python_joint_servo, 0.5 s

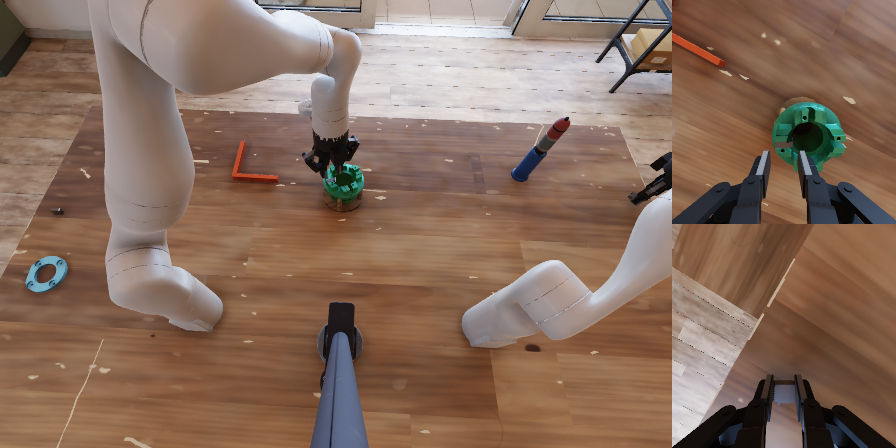R joints -56 54 -7 72 7 54 80, 421 -800 42, 0 0 -100, -53 85 0, 23. L joints 64 30 33 103 -20 53 -49, 387 41 149, 0 0 -100, 46 -89 0, 30. Camera -97 3 806, 45 2 -89, 5 -100 0
right.servo_j([-0.975, 0.940, -0.123, 1.263, 0.124, 0.944, 1.389])
right.gripper.move(0.023)
left.servo_j([1.113, 0.524, 0.574, 1.797, -0.350, 0.928, -0.862])
left.gripper.move(0.030)

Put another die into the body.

right.servo_j([-1.005, 0.800, -0.199, 1.439, 0.102, 0.980, 1.469])
right.gripper.move(0.013)
